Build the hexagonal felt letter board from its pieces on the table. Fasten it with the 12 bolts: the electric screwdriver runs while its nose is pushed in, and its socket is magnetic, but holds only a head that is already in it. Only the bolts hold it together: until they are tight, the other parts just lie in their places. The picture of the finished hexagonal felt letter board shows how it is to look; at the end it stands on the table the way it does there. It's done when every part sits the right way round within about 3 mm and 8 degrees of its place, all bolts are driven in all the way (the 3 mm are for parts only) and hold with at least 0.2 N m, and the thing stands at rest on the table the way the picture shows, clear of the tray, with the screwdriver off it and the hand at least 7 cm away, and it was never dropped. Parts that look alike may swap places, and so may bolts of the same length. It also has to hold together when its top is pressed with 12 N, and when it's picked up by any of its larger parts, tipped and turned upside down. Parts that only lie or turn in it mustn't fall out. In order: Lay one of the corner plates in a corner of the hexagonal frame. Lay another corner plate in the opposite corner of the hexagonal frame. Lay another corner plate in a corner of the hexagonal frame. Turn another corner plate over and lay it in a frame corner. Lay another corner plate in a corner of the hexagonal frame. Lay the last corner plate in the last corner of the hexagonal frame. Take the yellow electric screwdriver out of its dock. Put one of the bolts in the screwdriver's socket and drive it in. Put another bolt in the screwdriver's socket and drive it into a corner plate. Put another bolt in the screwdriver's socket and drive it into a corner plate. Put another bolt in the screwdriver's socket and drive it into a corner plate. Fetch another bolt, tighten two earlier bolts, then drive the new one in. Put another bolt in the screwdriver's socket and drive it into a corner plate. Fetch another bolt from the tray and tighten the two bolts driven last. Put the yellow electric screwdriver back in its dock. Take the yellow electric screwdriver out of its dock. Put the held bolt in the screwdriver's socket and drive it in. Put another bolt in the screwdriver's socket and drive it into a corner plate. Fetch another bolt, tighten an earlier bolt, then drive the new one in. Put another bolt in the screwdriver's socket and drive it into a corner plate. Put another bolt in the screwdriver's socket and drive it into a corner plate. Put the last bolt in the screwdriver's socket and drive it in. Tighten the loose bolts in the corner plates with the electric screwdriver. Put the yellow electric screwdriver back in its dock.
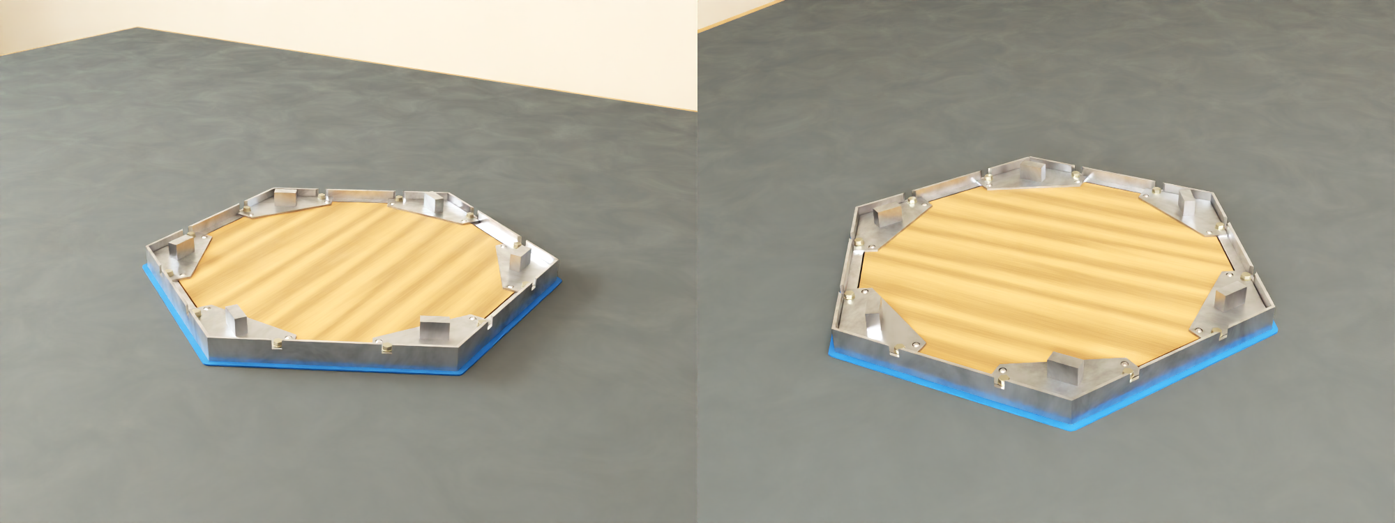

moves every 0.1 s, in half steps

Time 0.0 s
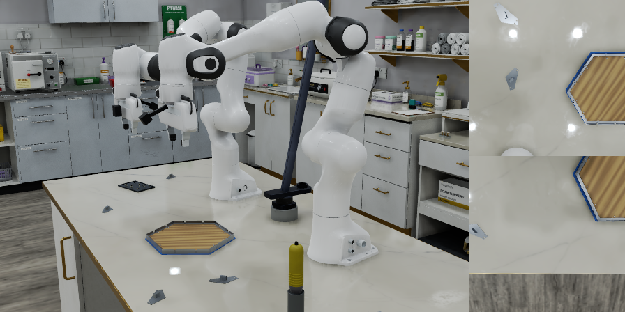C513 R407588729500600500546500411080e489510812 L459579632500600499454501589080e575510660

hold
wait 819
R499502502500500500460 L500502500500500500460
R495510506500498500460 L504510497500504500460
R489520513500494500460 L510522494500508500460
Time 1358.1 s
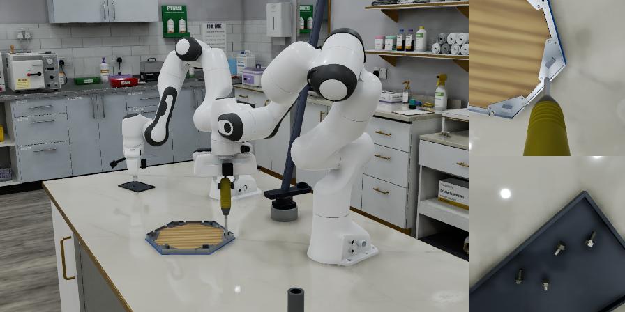C513 R386667850500600500491500600008e459528857 L490628684499600500598501518034e566524608

hold
hold
hold
hold
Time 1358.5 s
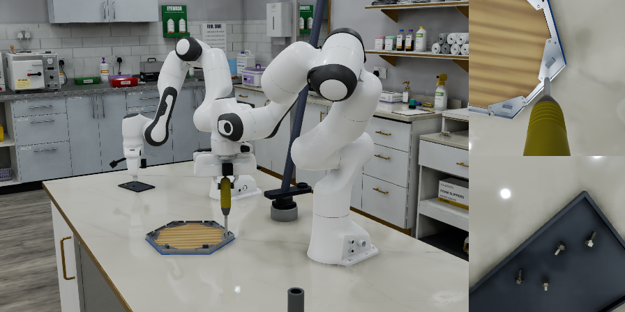C513 R386667850500600500491500600008e459528857 L490628684499600500598501518034e566524608

hold
hold
hold
hold
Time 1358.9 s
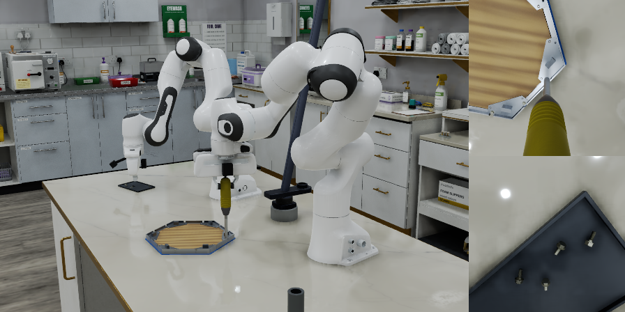C513 R386667850500600500491500600008e459528857 L490628684499600500598501518034e566524608

hold
hold
hold
L500502500
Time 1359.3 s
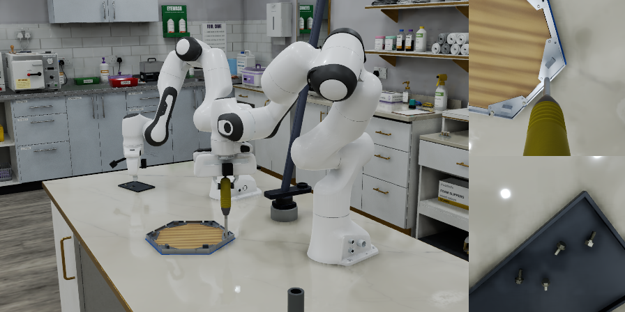C513 R386667850500600500491500600008e459528857 L490628684499600500598501518034e566524608

L500506500
L500510500
L500512500
L502506501
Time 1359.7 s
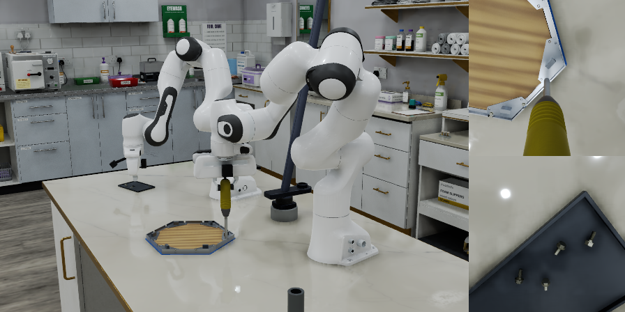C513 R386667850500600500491500600008e459528857 L490629684500600500598500518034e565524609

L502498501
L503498499e505498503
L501498498
L500498500
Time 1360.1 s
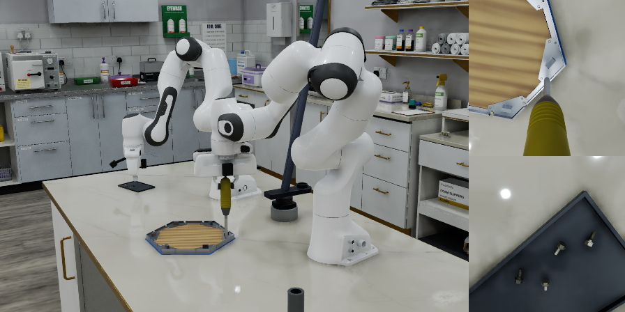C513 R386667850500600500491500600008e459528857 L490628684499600500598501518034e566524609

hold
hold
hold
hold
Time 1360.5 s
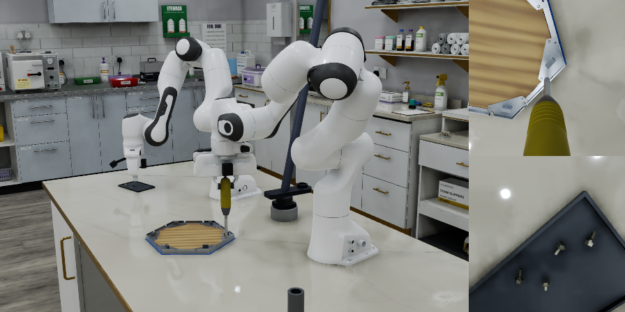C513 R386667850500600500491500600008e459528857 L490628684499600500598501518034e566524609

hold
hold
hold
hold
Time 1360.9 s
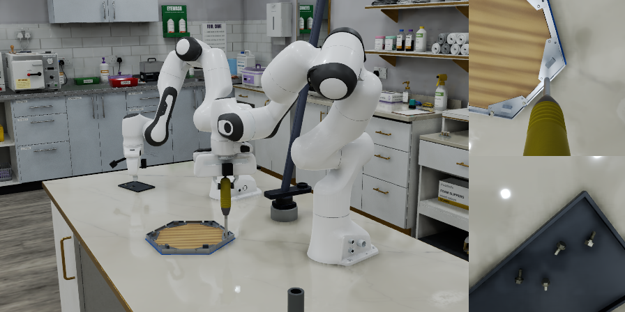C513 R386667850500600500491500600008e459528857 L490628684499600500598501518034e566524609

hold
hold
hold
hold
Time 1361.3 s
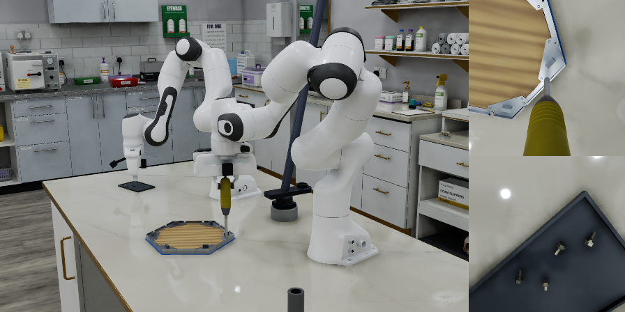C513 R386667850500600500491500600008e459528857 L490628684499600500598501518034e566524609

hold
hold
hold
hold
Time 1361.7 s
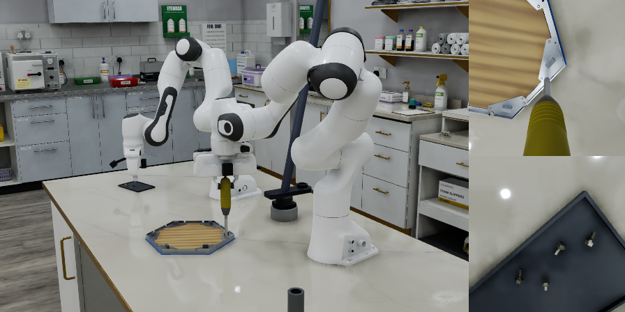C513 R386667850500600500491500600008e459528857 L490628684499600500598501518034e566524609

hold
hold
hold
hold
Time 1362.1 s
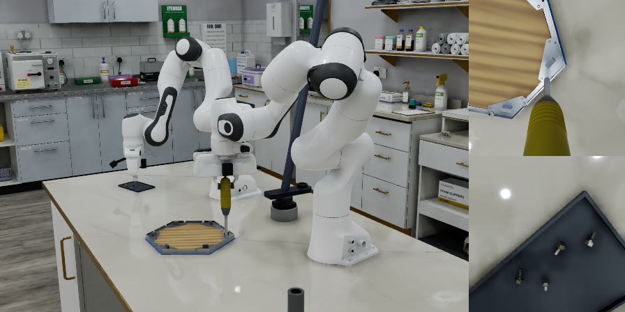C513 R386667850500600500491500600008e459528857 L490628684499600500598501518034e566524609

hold
hold
L500502500
L500508500
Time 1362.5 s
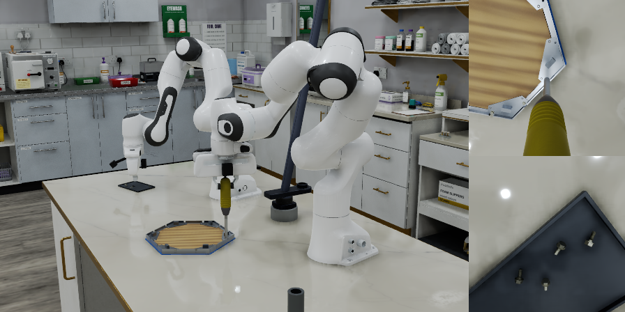C513 R386667850500600500491500600008e459528857 L490628684500600500598500518034e566524609

L500512500
L500504500
L500496500
L503496499
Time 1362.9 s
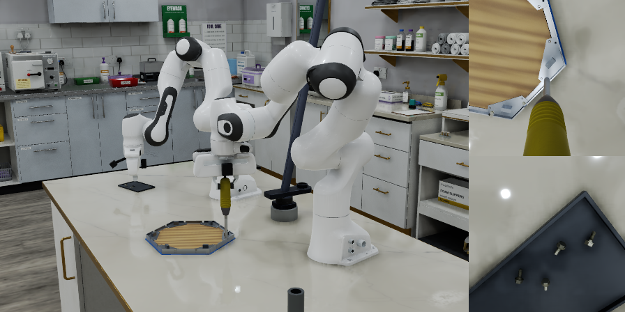C513 R386667850500600500491500600008e459528857 L490628684500600500598500519034e565524609

hold
L500500500
hold
hold
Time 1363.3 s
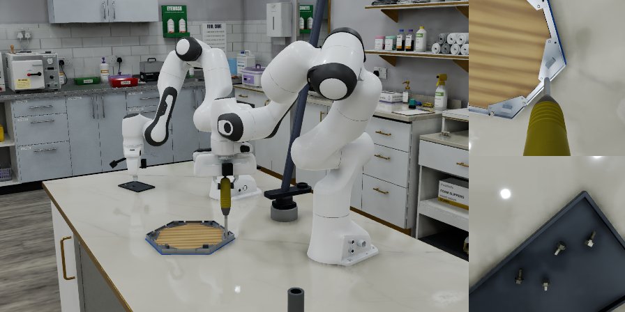C513 R386667850500600500491500600008e459528857 L490628684499600500598501518034e566524609

hold
hold
hold
hold
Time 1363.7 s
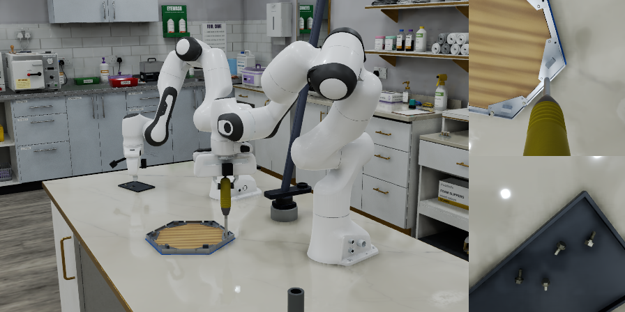C513 R386667850500600500491500600008e459528857 L490628684499600500598501518034e566524609

hold
hold
hold
hold
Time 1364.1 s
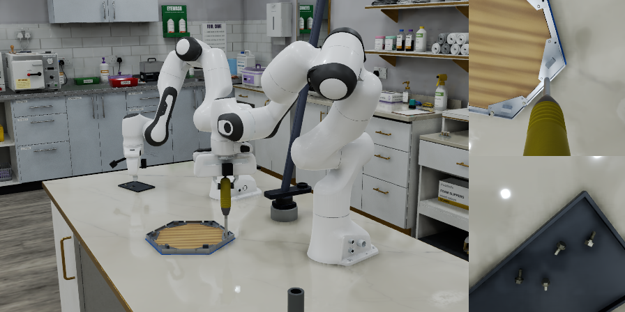C513 R386667850500600500491500600008e459528857 L490628684499600500598501518034e566524609

hold
hold
hold
hold
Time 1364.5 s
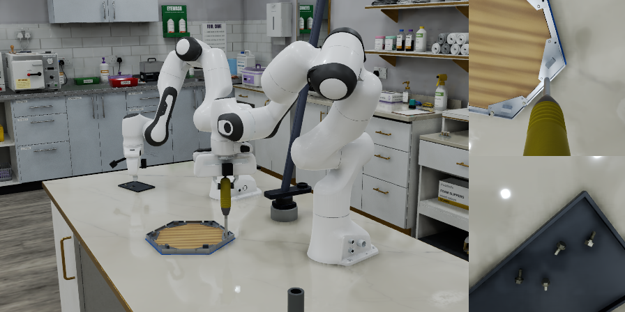C513 R386667850500600500491500600008e459528857 L490628684499600500598501518034e566524609

hold
hold
hold
hold
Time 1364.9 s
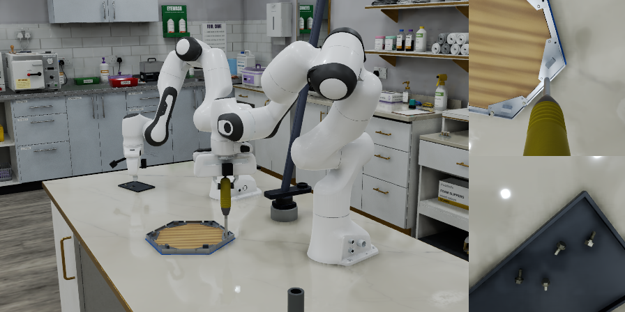C513 R386667850500600500491500600008e459528857 L490628684499600500598501518034e566524609

hold
hold
hold
hold
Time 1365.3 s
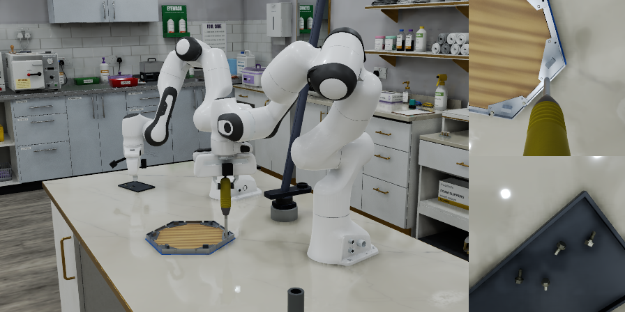C513 R386667850500600500491500600008e459528857 L490628684499600500598501518034e566524609

hold
hold
hold
hold
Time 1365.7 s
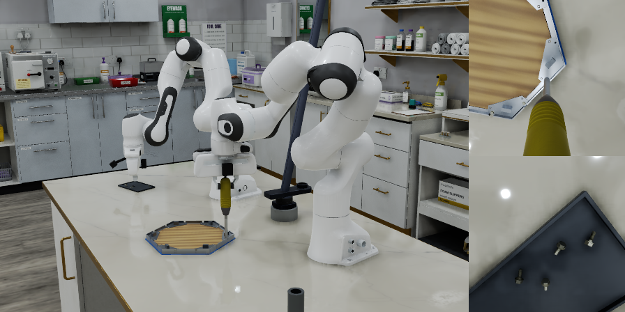C513 R386667850500600500491500600008e459528857 L490628684499600500598501518034e566524609

hold
hold
hold
hold
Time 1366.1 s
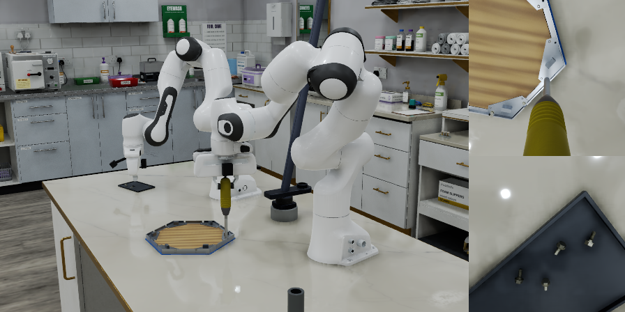C513 R386667850500600500491500600008e459528857 L490628684499600500598501518034e566524609

hold
hold
hold
hold
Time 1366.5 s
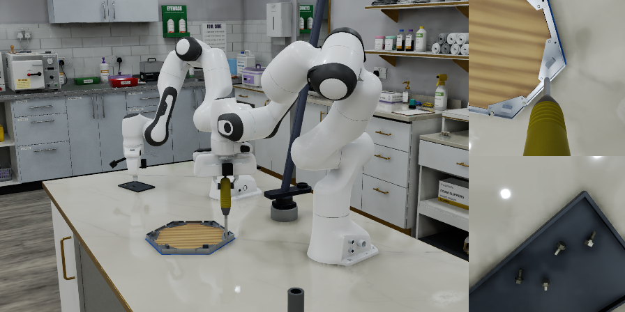C513 R386667850500600500491500600008e459528857 L490628684499600500598501518034e566524609

hold
hold
hold
hold
